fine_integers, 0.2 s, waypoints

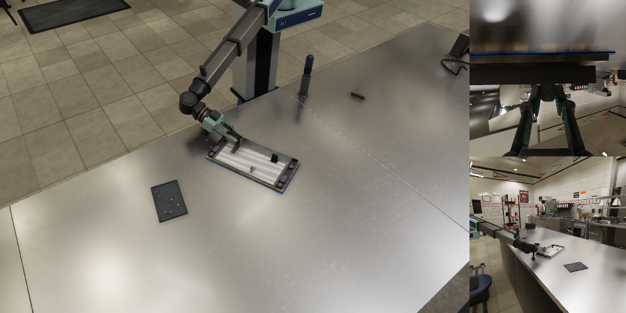R 662 -701 810, 84 41 -35, -45 89 -2, 24. Base. Camera 1376 -1156 1647, -56 36 -74, 54 84 -1
66220,-70109,81008,-4613,18880,2897,2365,0,0,0

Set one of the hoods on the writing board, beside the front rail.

66214,-70096,80192,-4585,18917,2979,2078,0,-1,0
